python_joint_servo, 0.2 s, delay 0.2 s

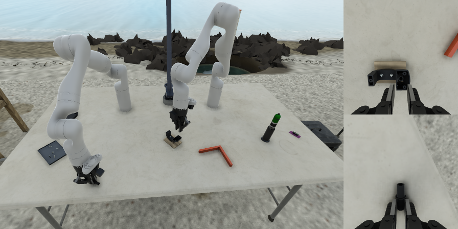R joints -12 54 -8 75 7 51 65, 637 -409 29, 0 1 -100, 88 -48 0, 11. L joints 30 36 -16 93 11 52 2, 430 14 130, 0 0 -100, 79 61 0, 20. Camera 1085 -98 741, -78 9 -62, 9 100 2
right.servo_j([-0.216, 0.942, -0.137, 1.317, 0.129, 0.888, 1.127])
right.gripper.move(0.011)
left.servo_j([0.527, 0.623, -0.274, 1.629, 0.200, 0.911, 0.033])
left.gripper.move(0.020)

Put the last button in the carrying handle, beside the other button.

right.servo_j([-0.216, 0.939, -0.138, 1.317, 0.129, 0.892, 1.127])
right.gripper.move(0.000)
left.servo_j([0.527, 0.620, -0.275, 1.623, 0.198, 0.922, 0.034])
